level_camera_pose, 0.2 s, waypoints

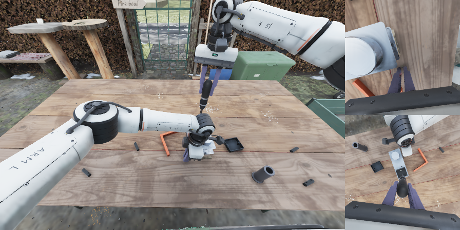R 143 287 417, 0 100 0, -93 0 38, 33. L 67 559 247, -14 99 0, -2 0 -100, 10. Base. Head -3 46. Camera 580, 0 72 69, 100 0 0
R536572354500600500407500538033 L517640312486599500498500400010 B500500500 E500500

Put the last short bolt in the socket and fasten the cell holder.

R536571354500600500407500538023 L516641312486599500498500400010 E501500
